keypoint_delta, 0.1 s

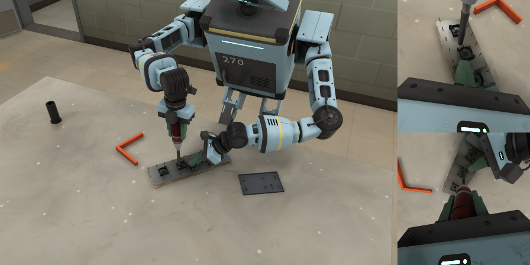R -76 729 872, -1 100 0, 91 0 -40, 36. L -27 878 886, -74 67 4, 7 1 100, 0. Base. Camera 921, 0 64 77, 100 0 0

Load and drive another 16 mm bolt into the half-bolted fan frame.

R501488500509500496491500504 L504485500505504514503503486 B500500500
